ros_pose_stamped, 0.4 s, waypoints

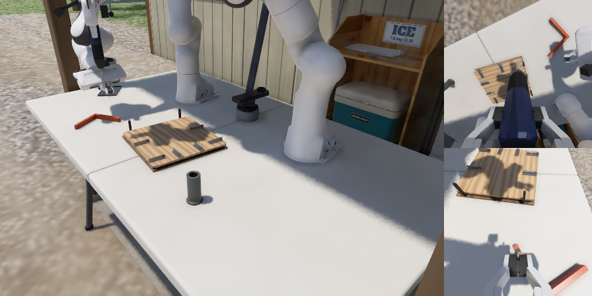R 465 -354 134, -5 78 -63, 100 5 -1, 2. L 550 -163 400, 0 -1 -100, -37 -93 1, 33. Camera 945 967 587, -56 -67 -48, -77 64 0
right_pose: {position: {x: 0.4647, y: -0.3540, z: 0.1343}, orientation: {x: -0.622, y: -0.654, z: -0.294, w: 0.315}}
right_gripper: {position: 0.0017}
left_pose: {position: {x: 0.5499, y: -0.1627, z: 0.3998}, orientation: {x: 0.982, y: -0.189, z: -0.001, w: 0.003}}
left_gripper: {position: 0.0334}

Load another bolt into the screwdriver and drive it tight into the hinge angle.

right_pose: {position: {x: 0.5240, y: -0.2241, z: 0.1604}, orientation: {x: -0.654, y: -0.500, z: -0.450, w: 0.345}}
right_gripper: {position: 0.0000}
left_pose: {position: {x: 0.5500, y: -0.1625, z: 0.4013}, orientation: {x: 0.982, y: -0.189, z: -0.001, w: 0.003}}
left_gripper: {position: 0.0000}
